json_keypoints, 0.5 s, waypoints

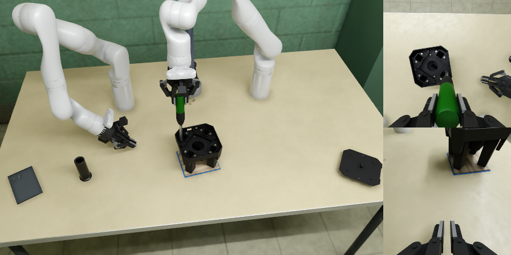R 359 -294 60, 0 69 -72, 100 0 0, 10. L 417 -87 333, 2 -2 -100, 0 -100 2, 31. Camera 1292 -143 1121, -68 7 -73, 12 99 -1
{"right": {"points": [358.5, -376.4, 147.1, 343.8, -293.7, 60.1, 373.7, -293.7, 60.2]}, "left": {"points": [414.6, -84.5, 452.5, 417.0, -111.8, 332.9, 416.9, -61.2, 332.1]}}

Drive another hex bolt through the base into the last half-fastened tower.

{"right": {"points": [358.4, -376.3, 147.1, 343.7, -293.6, 60.1, 373.7, -293.7, 60.2]}, "left": {"points": [417.3, -83.5, 452.6, 418.5, -106.7, 333.1, 418.4, -65.9, 332.1]}}
